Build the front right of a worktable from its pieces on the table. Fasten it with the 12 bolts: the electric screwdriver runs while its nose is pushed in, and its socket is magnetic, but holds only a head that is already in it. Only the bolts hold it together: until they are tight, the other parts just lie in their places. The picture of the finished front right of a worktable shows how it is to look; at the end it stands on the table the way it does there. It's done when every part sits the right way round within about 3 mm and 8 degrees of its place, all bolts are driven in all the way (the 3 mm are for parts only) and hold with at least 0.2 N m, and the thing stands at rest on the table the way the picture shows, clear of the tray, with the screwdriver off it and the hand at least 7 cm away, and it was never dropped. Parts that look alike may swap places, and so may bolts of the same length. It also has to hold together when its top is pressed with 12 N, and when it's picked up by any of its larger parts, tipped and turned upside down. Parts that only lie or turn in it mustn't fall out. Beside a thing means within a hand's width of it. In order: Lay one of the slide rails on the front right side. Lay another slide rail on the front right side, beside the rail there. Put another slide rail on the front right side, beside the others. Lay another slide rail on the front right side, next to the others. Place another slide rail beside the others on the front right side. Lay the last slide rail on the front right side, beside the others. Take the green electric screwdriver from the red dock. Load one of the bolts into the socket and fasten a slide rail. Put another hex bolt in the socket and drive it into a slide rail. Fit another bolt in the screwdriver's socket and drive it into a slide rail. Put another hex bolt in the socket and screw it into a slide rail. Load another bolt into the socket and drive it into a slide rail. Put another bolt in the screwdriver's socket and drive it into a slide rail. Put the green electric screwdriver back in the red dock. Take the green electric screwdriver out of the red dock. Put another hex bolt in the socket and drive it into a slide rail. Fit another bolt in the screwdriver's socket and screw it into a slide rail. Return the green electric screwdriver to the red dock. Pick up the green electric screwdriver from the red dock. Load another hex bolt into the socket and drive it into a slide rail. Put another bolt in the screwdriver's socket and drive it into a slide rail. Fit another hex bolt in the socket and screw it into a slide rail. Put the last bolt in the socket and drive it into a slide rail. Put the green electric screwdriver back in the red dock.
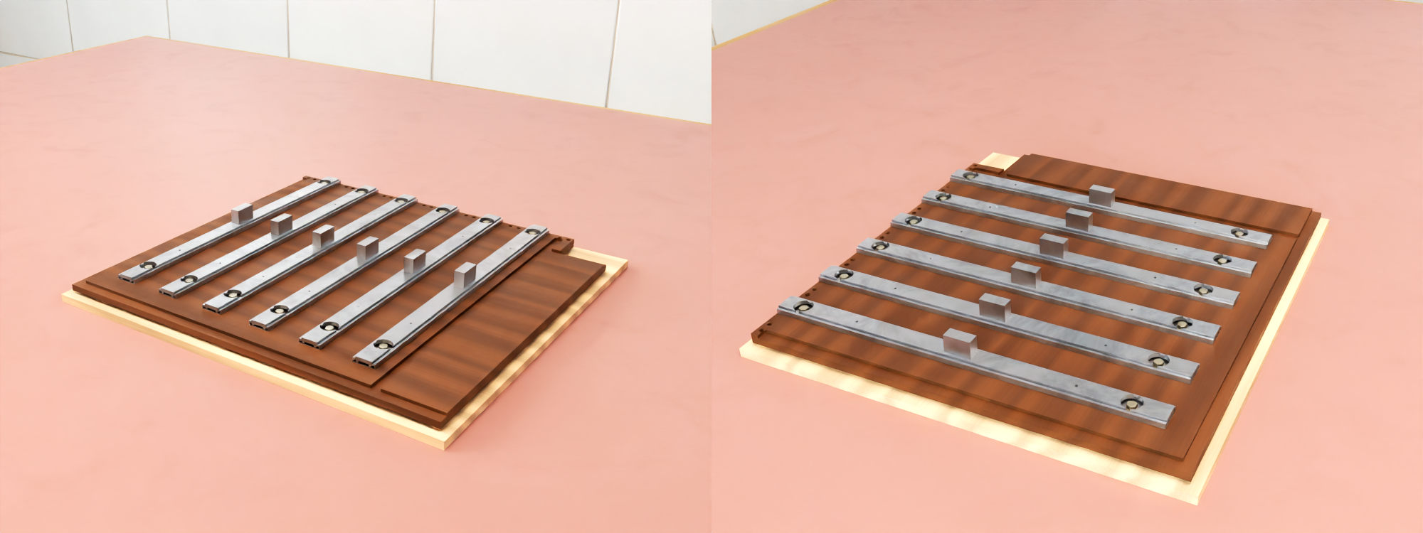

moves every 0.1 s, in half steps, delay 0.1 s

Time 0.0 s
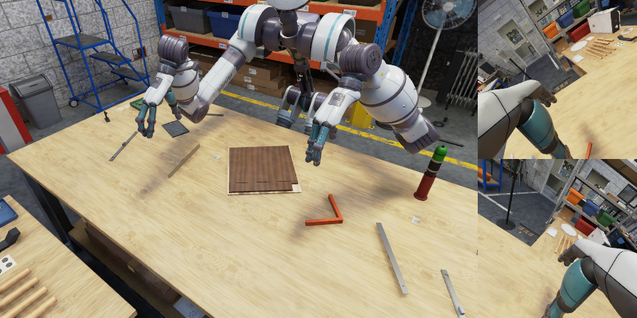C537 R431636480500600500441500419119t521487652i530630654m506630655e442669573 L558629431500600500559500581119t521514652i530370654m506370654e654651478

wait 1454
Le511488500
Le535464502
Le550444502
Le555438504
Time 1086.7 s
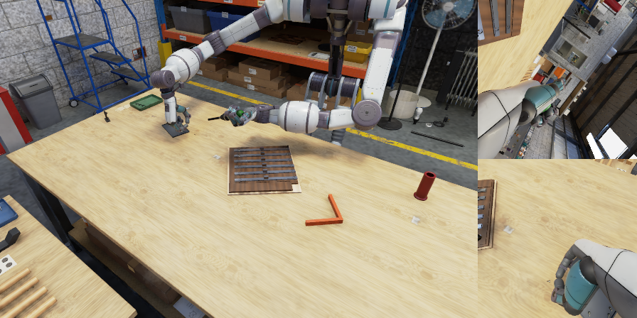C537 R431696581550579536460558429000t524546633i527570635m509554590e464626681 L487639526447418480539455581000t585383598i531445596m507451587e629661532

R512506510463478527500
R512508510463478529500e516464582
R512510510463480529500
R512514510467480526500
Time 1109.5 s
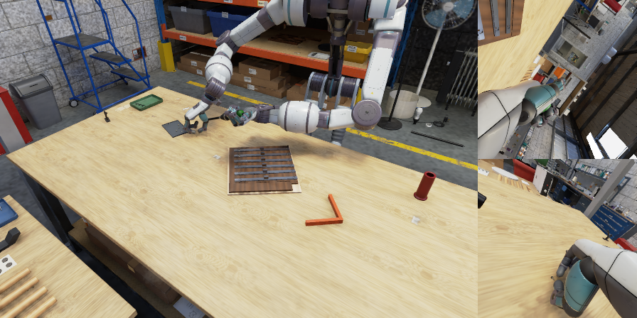C537 R441710583501600493402499480001t524543633i527574636m509554593e481635705 L487639526447418480539455581000t585383598i531445596m507452587e629661532

R498506490
R499506494
R500508498
R500510500
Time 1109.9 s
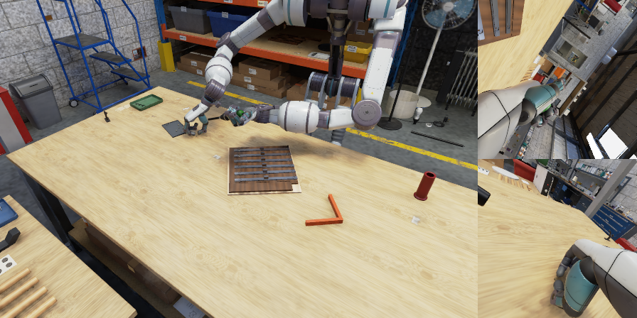C537 R440712581501600494402500480001t524543633i527574636m509554593e481637704 L487639526447418480539455581000t585383598i531445596m507452587e629661532

R500508500
R502508502
R502508502
R500500500
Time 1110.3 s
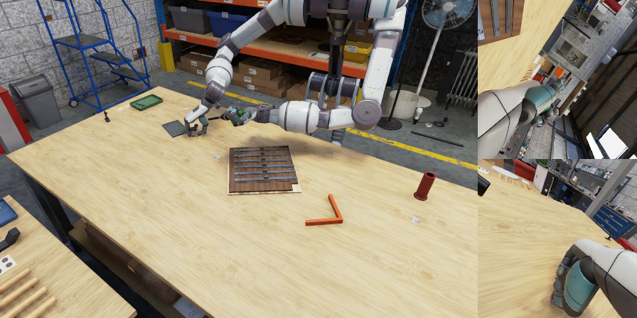C537 R440713581501600493402499480001t524543633i527573635m509554593e482638703 L487639526447418480539455581000t585383598i531445596m507452587e629661532

hold
hold
hold
hold
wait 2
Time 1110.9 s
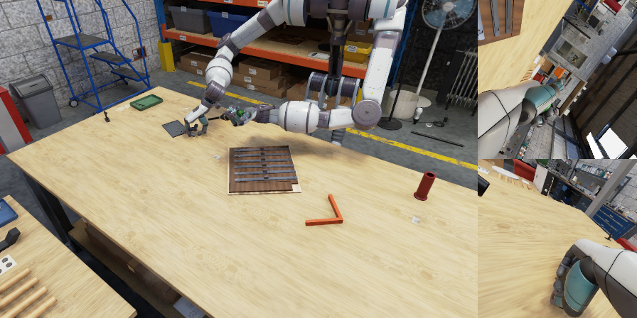C537 R440713581501600493402499480001t524543633i527573636m509554593e482638703 L487639526447418480539455581000t585383598i531445596m507452587e629661532

hold
Ri499501500
hold
hold
hold
hold
hold
hold
hold
hold
hold
hold
Ri499500501
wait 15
R502502502i499501500
R503502503
hold
hold
R500500500
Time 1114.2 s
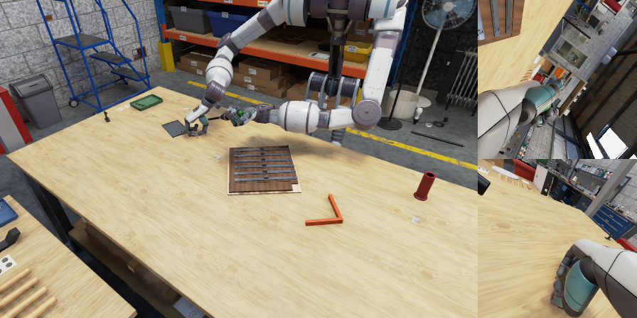C537 R440713581501600493402499480001t524543633i527574635m509554593e482638704 L487639526447418480539455581000t585383598i531445596m507452587e629661532

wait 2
Rt500502500i500498500
Rt500505500i500495500
Ri501495500
Rt500504500i501495500
Rt500503500i500495500
R500502500t500503500i500496500
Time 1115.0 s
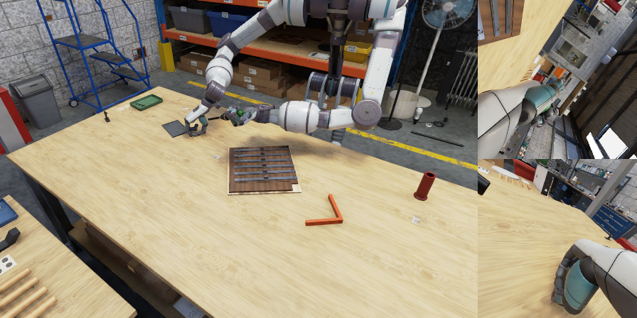C537 R440713581501600493402499480000t524548633i528568635m509554593e482638704 L487639526447418480539455581000t585383598i531445596m507452587e629661532

Rt500504500
R500504500t500501499i500498499
Rt501502499i501497499m500500496
hold
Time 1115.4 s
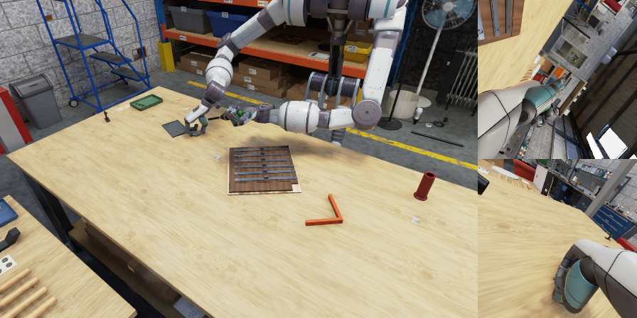C537 R440713581501600493402499480000t524550633i528566635m509554592e482638704 L487639526447418480539455581000t585383598i531445596m507452587e629661532

Rm500500496
Rm500500496
Rm500500496
hold
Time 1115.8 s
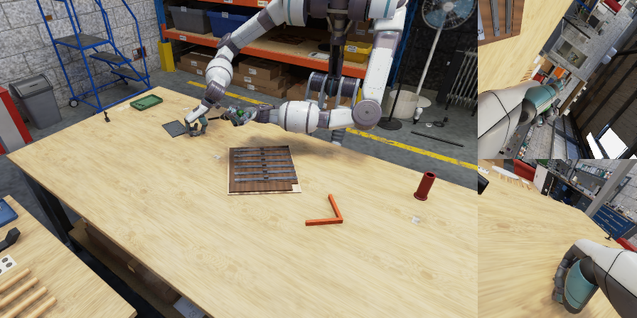C537 R440713581501600493402499480000t524549633i528565635m509554587e482638704 L487639526447418480539455581000t585383598i531445596m507452587e629661532

Rm500500498
hold
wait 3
Re596602497
hold
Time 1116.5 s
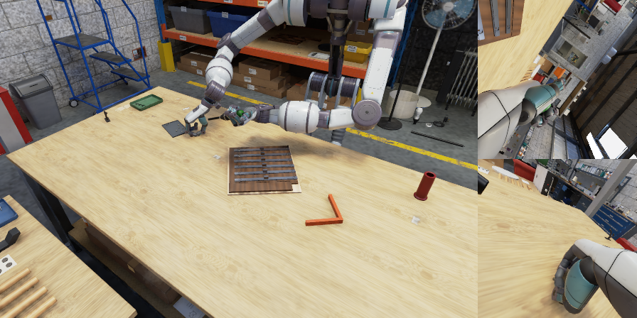C537 R440713581500600493402499479000t524549633i528565635m509554584e482638704 L487639526447418480539455581000t585383598i531445596m507452587e629661532

R503502505500502500500
R500494502t500502499
R498488498
R495484497
